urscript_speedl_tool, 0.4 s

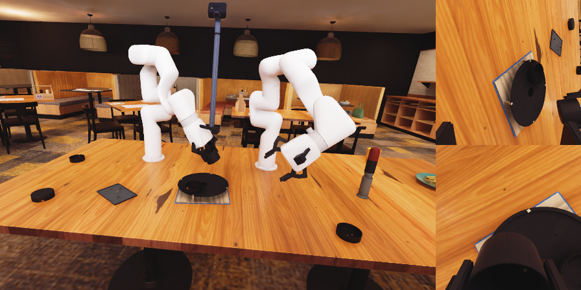R -22 318 880, 53 84 -3, -46 26 -85, 61. L 216 300 713, -77 63 5, -60 -75 27, 89. Camera 488, 1 30 95, 100 -4 0

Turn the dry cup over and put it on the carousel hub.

speedl(in_tool([-0.115, -0.021, 0.069, -0.24, -0.89, -0.97]), a=5) # right
rq_move(108) # right
speedl(in_tool([0.042, -0.203, -0.117, 0.75, 0.06, -1.42]), a=5) # left
rq_move(0) # left
